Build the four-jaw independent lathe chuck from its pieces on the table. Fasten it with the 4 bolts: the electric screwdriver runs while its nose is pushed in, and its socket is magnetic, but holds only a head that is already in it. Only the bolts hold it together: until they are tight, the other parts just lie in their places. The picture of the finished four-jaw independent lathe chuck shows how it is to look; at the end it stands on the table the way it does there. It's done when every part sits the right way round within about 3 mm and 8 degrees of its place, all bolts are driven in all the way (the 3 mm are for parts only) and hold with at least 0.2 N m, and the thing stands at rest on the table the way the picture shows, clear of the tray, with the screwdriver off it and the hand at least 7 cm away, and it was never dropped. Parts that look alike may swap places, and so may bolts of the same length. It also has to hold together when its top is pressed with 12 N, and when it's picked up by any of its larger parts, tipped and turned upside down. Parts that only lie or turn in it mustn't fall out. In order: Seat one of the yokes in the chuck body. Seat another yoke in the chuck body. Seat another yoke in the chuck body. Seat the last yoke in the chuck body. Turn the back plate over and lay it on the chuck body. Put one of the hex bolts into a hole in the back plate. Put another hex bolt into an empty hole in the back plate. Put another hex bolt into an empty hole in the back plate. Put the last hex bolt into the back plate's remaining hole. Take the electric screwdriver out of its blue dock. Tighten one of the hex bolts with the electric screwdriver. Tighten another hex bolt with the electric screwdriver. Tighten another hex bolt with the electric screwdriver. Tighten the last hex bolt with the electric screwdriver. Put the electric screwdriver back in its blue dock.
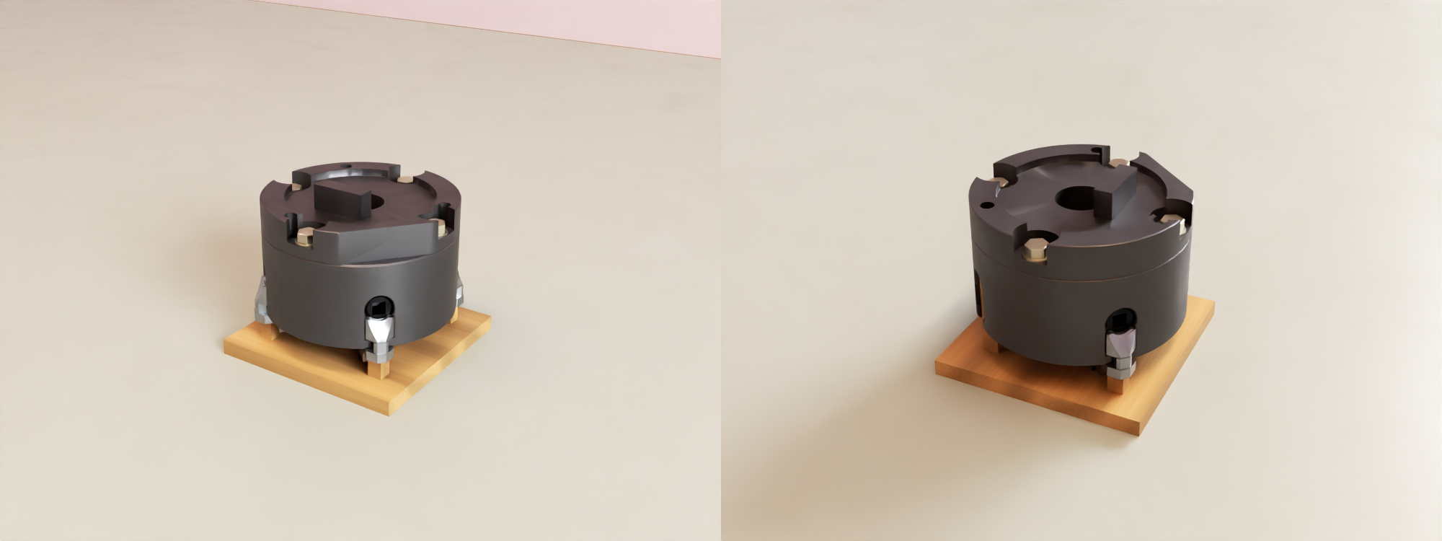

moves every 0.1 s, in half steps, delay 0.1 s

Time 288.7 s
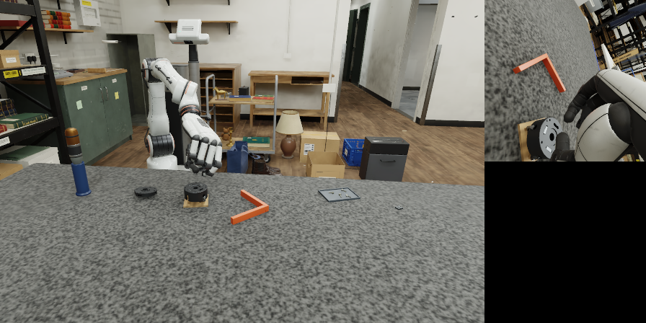C521 R467603479478591466574493434009t525545655i525588656m509562605r486557593l470556584e404534611

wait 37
R505496502501500497500t500499500i500501500
R516492500503502496500
R532490501507504492500t500498500i500502500
R551490502511506487500
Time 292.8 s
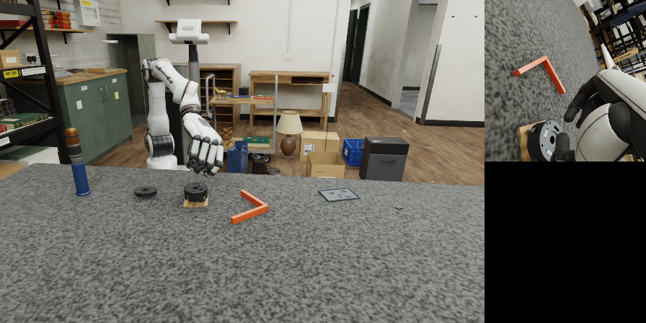C521 R469602479479592468574493433010t525544655i525589657m509562605r486557593l470556584e405534609

R569494502516510483500
R586500500521512480500
R595508499522512477500
R602512500522512477500
